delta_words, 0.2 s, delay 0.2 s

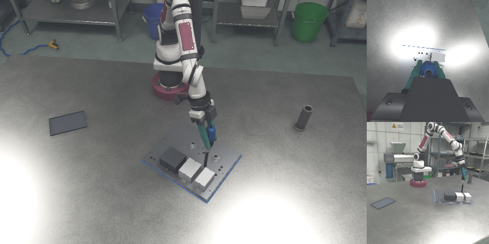R 89 785 599, 25 93 -25, -58 -6 -81, 30. Camera 965, 0 76 65, 100 0 0

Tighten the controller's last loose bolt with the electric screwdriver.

R left 25 down 4 away 19 close 30
